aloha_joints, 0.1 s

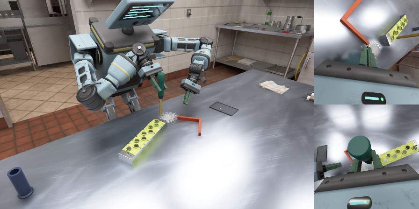R joints 99 19 -58 127 36 -111 66, 506 -44 228, 71 14 -69, 19 -98 0, 29. L joints 120 60 -106 122 82 -32 -136, 489 146 84, 31 -62 -72, -39 -77 50, 2. Torso joints 350. Base. Camera 1145 -542 601, -70 52 -49, 60 80 0
[2.097, 1.056, -1.844, 2.132, 1.430, -0.561, -2.368, 0.01, 1.729, 0.333, -1.015, 2.211, 0.628, -1.939, 1.157, 0.26, 0.350, 0.000, 0.000, 0.000]

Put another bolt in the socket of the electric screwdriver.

[1.992, 0.998, -1.782, 2.195, 1.086, -0.500, -2.308, 0.00, 1.720, 0.338, -1.022, 2.213, 0.621, -1.930, 1.159, 0.00, 0.354, 0.000, 0.000, 0.000]
